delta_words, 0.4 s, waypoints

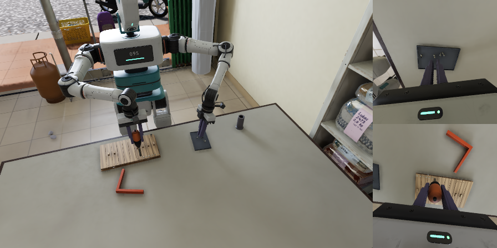R -259 842 838, 0 100 0, -96 0 -29, 38. L 67 958 997, -19 98 -8, 40 0 -92, 9. Base. Camera 1761, -1 66 75, 100 2 0

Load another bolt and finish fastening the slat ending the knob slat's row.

R down 1 away 1 close 10 L right 1 down 3 tipnear 1 cw 1 tipleft 3 open 1
